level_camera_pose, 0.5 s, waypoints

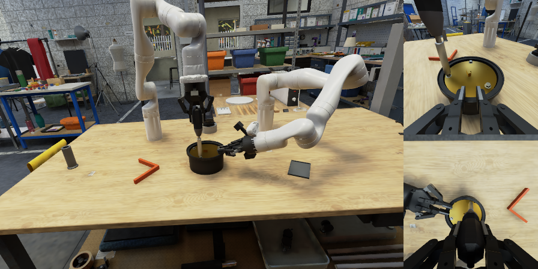R -33 250 747, 0 100 -1, -100 0 -1, 33. L 67 402 761, -81 37 45, 48 0 88, 20. Camera 501, -3 40 92, 100 7 0
R492563437500600499400500499033 L517600440419537545548500588020

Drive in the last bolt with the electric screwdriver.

R492562437500600500400500499024 L517602440419538545548500588020
